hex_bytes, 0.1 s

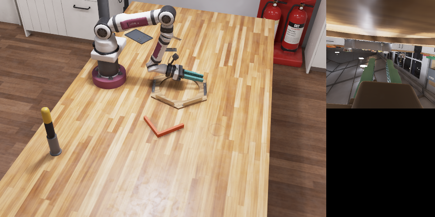R 208 1054 1418, 97 22 -6, 6 1 100, 22. Camera 1107, 1 66 75, 100 -2 0

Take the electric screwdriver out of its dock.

800800800800800800B97
